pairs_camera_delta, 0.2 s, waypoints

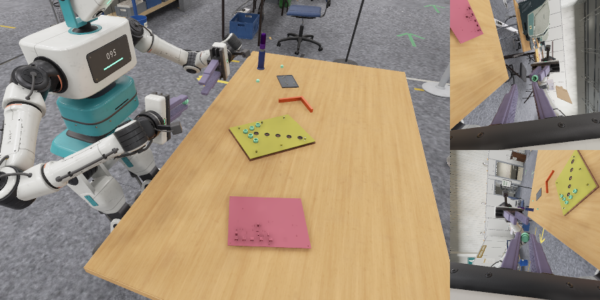R -130 -146 886, 34 -44 83, -7 87 49, 19. L -70 -214 979, -37 76 -53, -12 -61 -78, 32. Base. Camera 783, 0 -76 -64

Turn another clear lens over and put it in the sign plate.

R: position x=+7 y=-37 z=+7 rotation rx=+7.0 ry=+1.6 rz=-1.9 grip=-5 | L: position x=-20 y=-9 z=-32 rotation rx=-7.8 ry=-3.8 rz=+2.2
